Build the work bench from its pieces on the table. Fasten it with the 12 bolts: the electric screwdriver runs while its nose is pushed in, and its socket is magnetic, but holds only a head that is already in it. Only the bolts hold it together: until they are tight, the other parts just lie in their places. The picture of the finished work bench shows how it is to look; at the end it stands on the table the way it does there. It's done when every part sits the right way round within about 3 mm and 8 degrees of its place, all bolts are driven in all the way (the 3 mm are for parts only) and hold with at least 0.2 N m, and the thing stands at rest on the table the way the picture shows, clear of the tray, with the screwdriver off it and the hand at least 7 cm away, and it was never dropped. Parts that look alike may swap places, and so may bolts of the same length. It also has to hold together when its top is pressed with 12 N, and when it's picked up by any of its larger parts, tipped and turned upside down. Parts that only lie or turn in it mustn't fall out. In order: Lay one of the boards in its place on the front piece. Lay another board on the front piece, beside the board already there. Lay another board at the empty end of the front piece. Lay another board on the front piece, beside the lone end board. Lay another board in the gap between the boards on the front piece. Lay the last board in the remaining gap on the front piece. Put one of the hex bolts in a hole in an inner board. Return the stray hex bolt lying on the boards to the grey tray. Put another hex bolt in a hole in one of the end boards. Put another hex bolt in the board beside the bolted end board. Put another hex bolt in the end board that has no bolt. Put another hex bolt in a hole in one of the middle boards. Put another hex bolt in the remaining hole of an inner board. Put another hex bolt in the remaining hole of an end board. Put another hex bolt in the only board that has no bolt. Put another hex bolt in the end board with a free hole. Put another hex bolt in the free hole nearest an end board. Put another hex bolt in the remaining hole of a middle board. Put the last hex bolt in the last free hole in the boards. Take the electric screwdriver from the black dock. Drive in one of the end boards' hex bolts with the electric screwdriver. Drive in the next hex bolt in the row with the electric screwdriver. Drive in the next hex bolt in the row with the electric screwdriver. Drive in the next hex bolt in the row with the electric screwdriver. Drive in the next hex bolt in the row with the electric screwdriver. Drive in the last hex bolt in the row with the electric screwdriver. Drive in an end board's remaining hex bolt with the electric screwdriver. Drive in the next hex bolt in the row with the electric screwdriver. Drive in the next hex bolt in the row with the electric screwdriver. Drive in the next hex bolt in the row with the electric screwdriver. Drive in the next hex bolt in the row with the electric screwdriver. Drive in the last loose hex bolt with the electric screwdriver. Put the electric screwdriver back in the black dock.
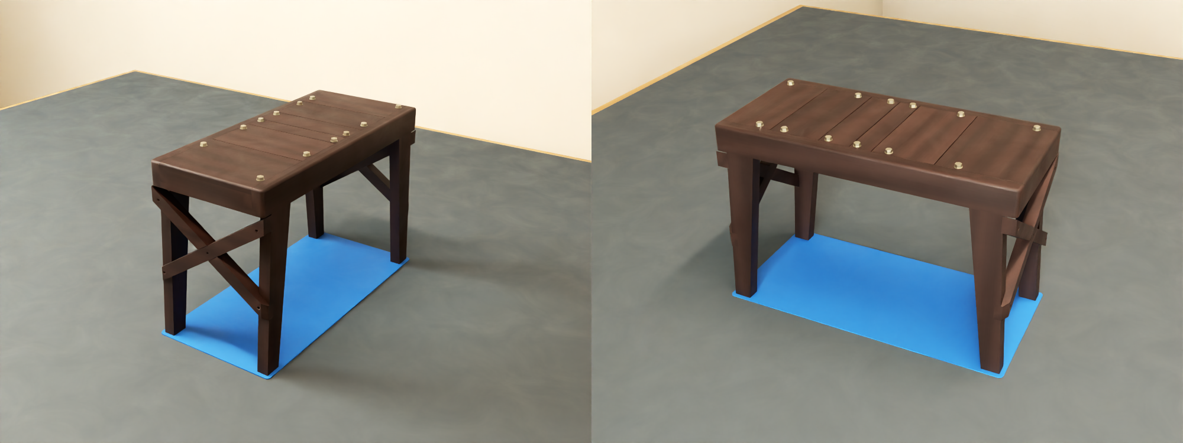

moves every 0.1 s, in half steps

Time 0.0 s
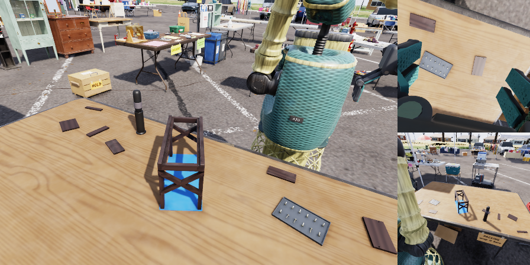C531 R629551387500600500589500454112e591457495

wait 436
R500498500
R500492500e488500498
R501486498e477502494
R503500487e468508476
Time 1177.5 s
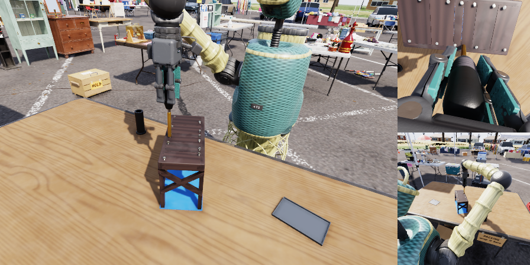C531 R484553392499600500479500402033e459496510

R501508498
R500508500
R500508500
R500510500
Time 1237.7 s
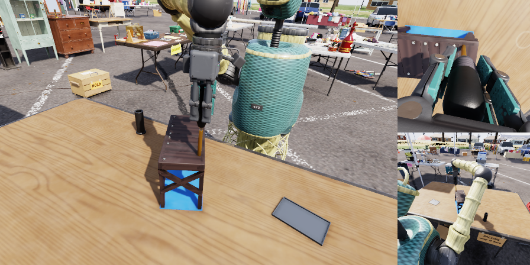C531 R507555371499600500479500402033e476495487

R500486500
R500478500
R503468503
R504472517
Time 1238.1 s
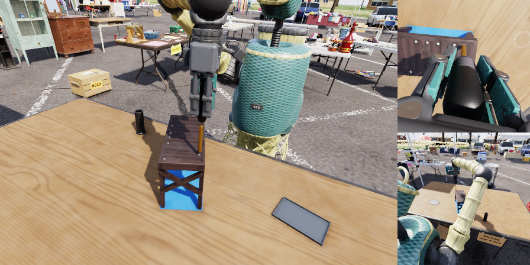C531 R508550371500600500479500402033e477495488

R503482534
R499494533e483494527
R501504521
R499508507
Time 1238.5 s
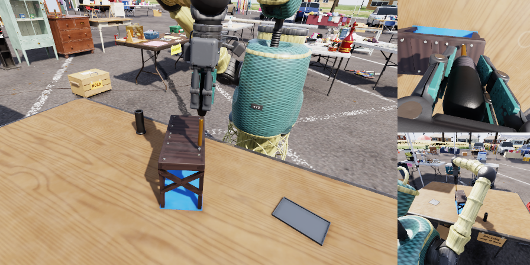C531 R507550377499600499479499402033e474493493

R502502501
hold
hold
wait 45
R502498501
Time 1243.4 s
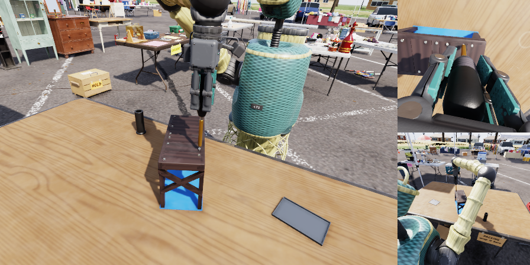C531 R507550377499600500479500402033e474493493

R502504501
R502508501
R500508500
R500506500
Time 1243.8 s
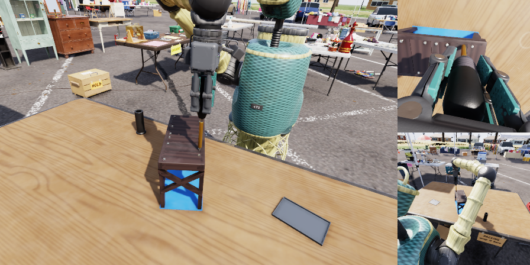C531 R507552377499600500479500402033e474493493

R500504500
R500502500
R500502503
hold
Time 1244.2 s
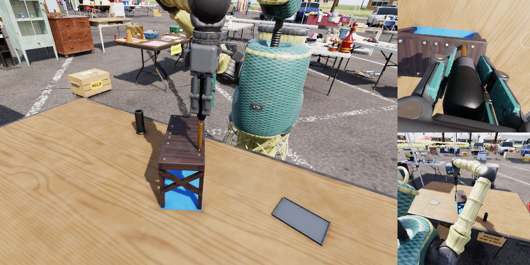C531 R507553377499600500479500402033e473493493

R500502503
R500502500
R500504500
R500508500
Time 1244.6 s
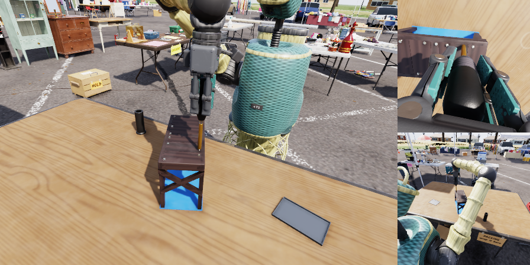C531 R507553378500600500479500402033e473493493

hold
R500508500
R501510498
R501510498
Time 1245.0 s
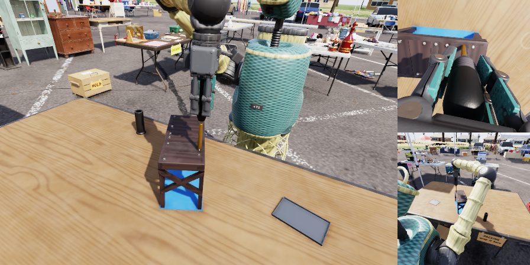C531 R507554378499600500479500402033e473493493

R500510500
R500510500
hold
hold
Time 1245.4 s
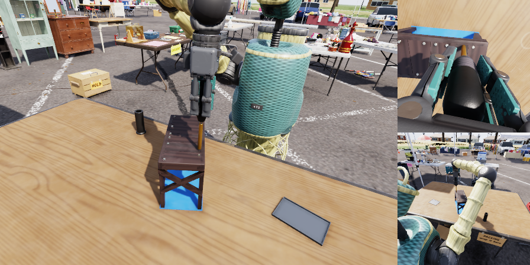C531 R507554378499600499479499402033e473493493

hold
R500510500
hold
hold
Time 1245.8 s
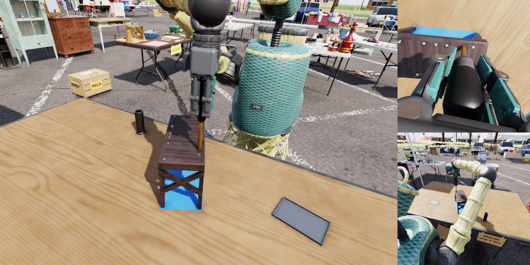C531 R507555378499600499479499402033e473493493

hold
hold
hold
R498510499
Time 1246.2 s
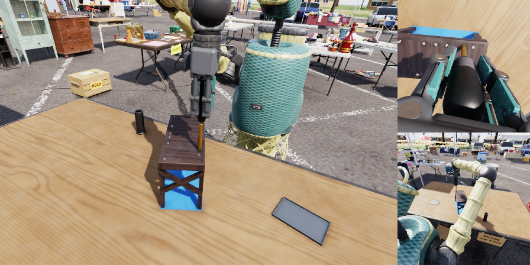C531 R507555378499600499479499402033e473493493

hold
hold
hold
hold
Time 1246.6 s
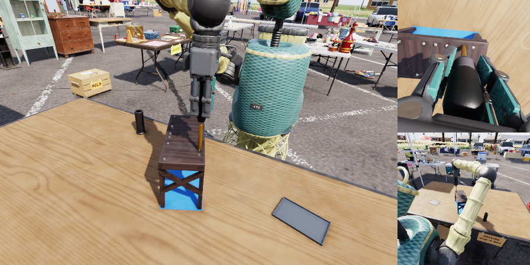C531 R507555378500600500479499402033e473494493

R501510498
hold
hold
hold
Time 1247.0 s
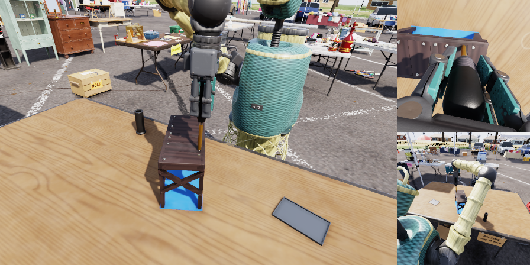C531 R507555378499600500479499402033e473494493

hold
hold
hold
R500510500
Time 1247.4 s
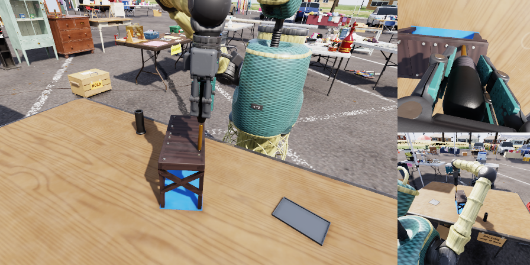C531 R507555378499600500479499402033e473494493

hold
hold
hold
R501510498
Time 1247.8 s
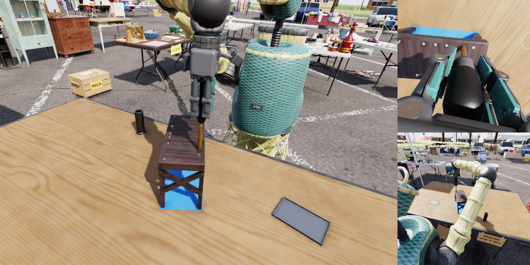C531 R507555378499600499479499402033e473494493

hold
hold
R498510499
hold
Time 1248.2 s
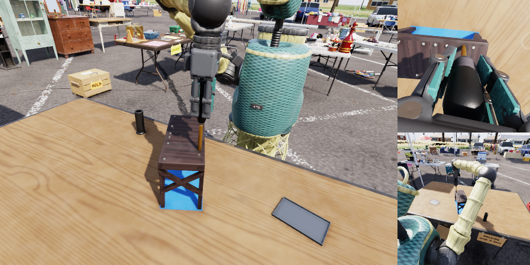C531 R507555378499600499479499402033e473494493

hold
R501510498
hold
hold
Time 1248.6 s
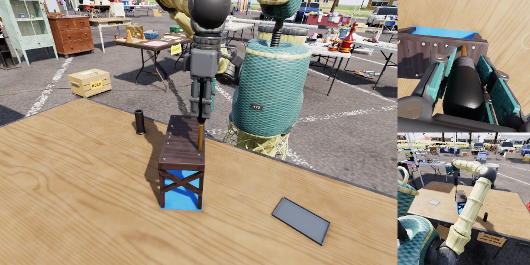C531 R507556378499600500479499402033e473494493

R498510499
hold
hold
hold
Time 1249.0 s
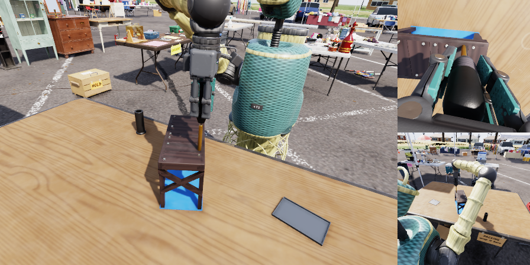C531 R507556378500600500479499402033e473494493

hold
hold
R501512498
hold
hold
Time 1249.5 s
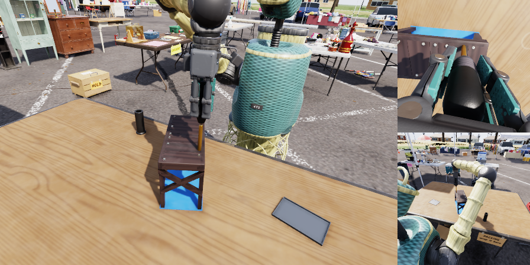C531 R507556378499600499479499402033e473494493

hold
hold
hold
hold
